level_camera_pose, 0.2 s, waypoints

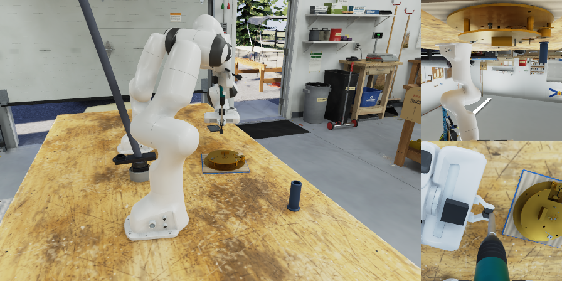R 64 324 1529, 3 100 1, 31 0 -95, 30. L 62 509 1541, -3 23 -97, 100 0 -3, 3. Camera 654, 0 37 93, 100 0 0
R516581632503600501531500405030 L515627635497523403600500497003

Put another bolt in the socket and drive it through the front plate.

R516582632503600501531500405001 L515627635497523403600500497000
